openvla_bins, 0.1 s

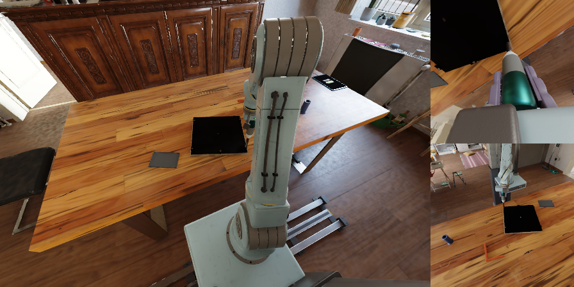R 153 -83 739, 0 63 78, 100 8 -6, 35. Base. Camera 701, 0 -64 -77

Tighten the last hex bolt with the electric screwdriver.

128 128 128 128 128 128 92 128 128 128
